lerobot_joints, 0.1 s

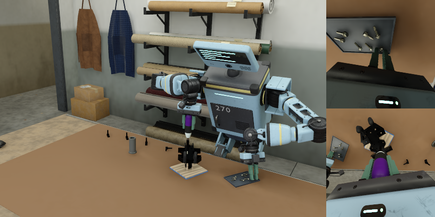R joints 132 19 -87 86 -80 97 -127, 532 -60 236, 1 0 -100, 26 -97 0, 34. L joints 104 53 -95 125 52 -92 119, 452 270 18, 26 26 -93, -70 72 1, 12. Torso joints 362. Base. Camera 1859 638 822, -80 -51 -31, -54 84 2
{"right_j1.pos": 131.7, "right_j2.pos": 18.6, "right_j3.pos": -86.9, "right_j4.pos": 85.6, "right_j5.pos": -79.9, "right_j6.pos": 97.5, "right_j7.pos": -127.2, "right_grip.pos": 31, "left_j1.pos": 103.8, "left_j2.pos": 52.6, "left_j3.pos": -94.6, "left_j4.pos": 125.0, "left_j5.pos": 52.4, "left_j6.pos": -92.4, "left_j7.pos": 119.3, "left_grip.pos": 11, "t1.pos": 361.9, "forward.pos": 0.0, "left.pos": 0.0, "turn_left.pos": 0.0}

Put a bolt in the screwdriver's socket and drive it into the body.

{"right_j1.pos": 131.5, "right_j2.pos": 18.6, "right_j3.pos": -86.9, "right_j4.pos": 85.5, "right_j5.pos": -79.8, "right_j6.pos": 97.5, "right_j7.pos": -127.2, "right_grip.pos": 0, "left_j1.pos": 103.8, "left_j2.pos": 52.6, "left_j3.pos": -94.6, "left_j4.pos": 125.0, "left_j5.pos": 52.4, "left_j6.pos": -92.4, "left_j7.pos": 119.3, "left_grip.pos": 0, "t1.pos": 361.8, "forward.pos": -0.1, "left.pos": -0.1, "turn_left.pos": 0.0}
